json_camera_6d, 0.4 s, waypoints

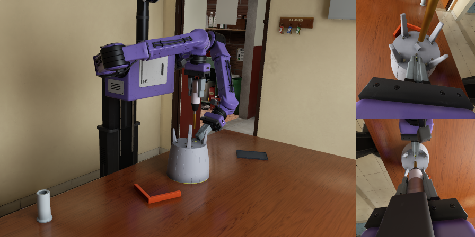R 72 -101 1449, -4 97 25, 80 19 -57, 36. L 90 76 1518, -64 67 -39, -67 -22 71, 2. Base. Camera 619, 4 -97 -26
{"right": {"position": [0.072, -0.101, 1.449], "rotation": [0.600, -0.175, 0.781, 0.799, 0.186, -0.572], "gripper": 0.036}, "left": {"position": [0.090, 0.076, 1.518], "rotation": [-0.390, -0.715, -0.580, -0.667, -0.215, 0.714], "gripper": 0.002}, "base": [0.000, 0.000, 0.000]}

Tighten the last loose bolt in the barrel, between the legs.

{"right": {"position": [0.070, -0.063, 1.458], "rotation": [0.600, -0.179, 0.779, 0.799, 0.184, -0.573], "gripper": 0.025}, "left": {"position": [0.089, 0.079, 1.519], "rotation": [-0.393, -0.710, -0.584, -0.666, -0.218, 0.713], "gripper": 0.006}, "base": [0.000, 0.000, 0.000]}
